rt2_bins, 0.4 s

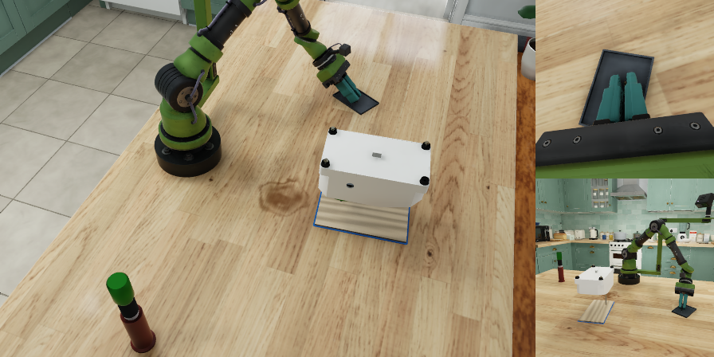R 357 357 21, 74 -12 -67, -16 -99 0, 9. Camera 497 -789 904, -22 63 -74, 94 34 0

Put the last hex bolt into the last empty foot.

0 128 128 134 128 127 128 239
